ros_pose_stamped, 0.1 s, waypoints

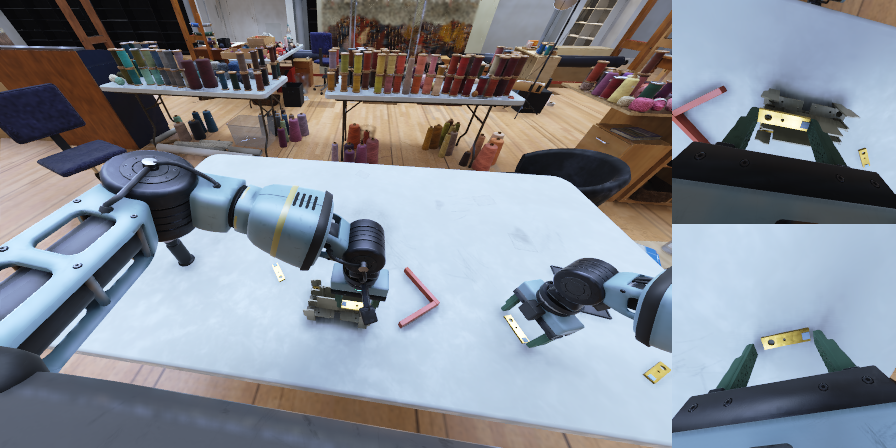R 453 -419 24, 0 1 -100, -96 -29 -1, 79. L 417 -6 101, 0 0 -100, 3 100 0, 67. Base. Head 7 45. Camera 173 11 600, 70 9 -70, 13 -99 0
right_pose: {position: {x: 0.4532, y: -0.4188, z: 0.0244}, orientation: {x: -0.802, y: 0.597, z: 0.001, w: 0.005}}
right_gripper: {position: 0.0791}
left_pose: {position: {x: 0.4171, y: -0.0055, z: 0.1005}, orientation: {x: -0.015, y: -1.000, z: 0.000, w: 0.001}}
left_gripper: {position: 0.0674}
base: {forward: 0.0000, left: 0.0000, turn_left: 0.000}
head: {pan: 0.129, tilt: 0.781}

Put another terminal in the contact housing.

right_pose: {position: {x: 0.4529, y: -0.4182, z: 0.0248}, orientation: {x: -0.802, y: 0.598, z: 0.000, w: 0.005}}
left_pose: {position: {x: 0.4171, y: -0.0057, z: 0.1005}, orientation: {x: -0.015, y: -1.000, z: 0.002, w: 0.000}}
left_gripper: {position: 0.0565}
base: {forward: 0.0001, left: -0.0005, turn_left: 0.000}
